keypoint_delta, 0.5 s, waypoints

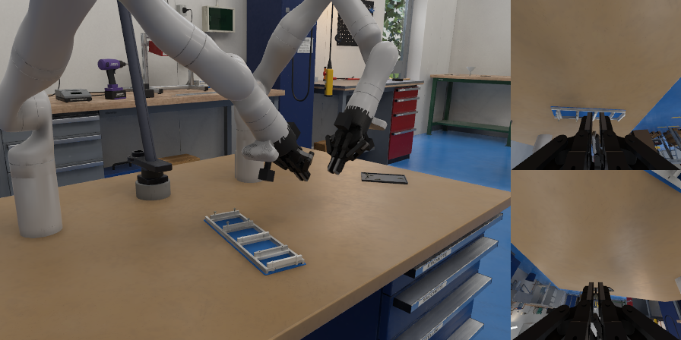R 111 269 973, 50 74 46, -74 10 66, 6. L 208 266 1040, -42 82 -38, 63 -4 -78, 10. Camera 408, 0 26 96, 100 -1 0

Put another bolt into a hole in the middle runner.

R439489549478519492480527468 L552508577519516519528520524
